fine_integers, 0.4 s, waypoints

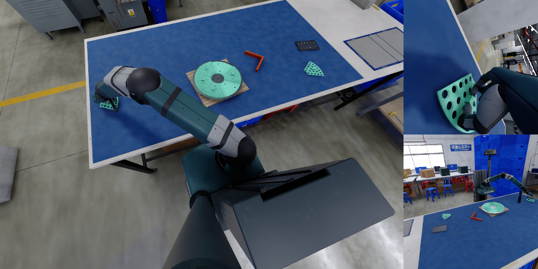R 619 515 6, 48 -12 -87, 23 97 -1, 13, tips 18 27 106, 18 65 108, 7 45 64. Base. Camera -7 155 676, 34 -12 -93, -33 -95 0
61937,51494,587,2963,26132,-870,1268,1784,2739,10625,1801,6528,10789,660,4487,6385,0,0,0

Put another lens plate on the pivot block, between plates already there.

62045,51482,567,2963,26133,-867,718,1789,3191,10427,1800,6161,10587,661,4360,7237,-8,0,-6
